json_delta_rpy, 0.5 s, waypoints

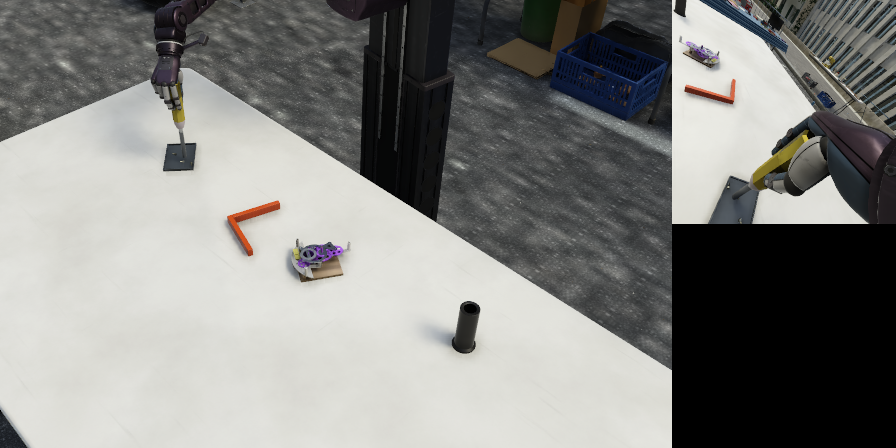R 510 -139 182, 2 14 -99, 68 72 12, 21, tips 12 12 104, 20 45 106, 5 47 105, -8 36 47, -18 35 42. Base. Camera 1091 1340 1164, -44 -61 -66, -81 58 1

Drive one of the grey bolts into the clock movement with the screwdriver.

{"arm": {"position": {"x": -10.9, "y": 5.3, "z": -12.0}, "rotation": {"roll": 0.0, "pitch": 0.2, "yaw": 0.1}, "grip": 0.07, "thumb": {"thumb_x": 0.0, "thumb_y": 12.9, "thumb_z": -1.7}, "index": {"index_x": -0.4, "index_y": -4.9, "index_z": -2.0}, "middle": {"middle_x": -0.1, "middle_y": -8.1, "middle_z": -4.3}, "ring": {"ring_x": 0.0, "ring_y": 0.0, "ring_z": -0.1}, "little": {"little_x": 0.4, "little_y": -0.7, "little_z": 0.8}}}
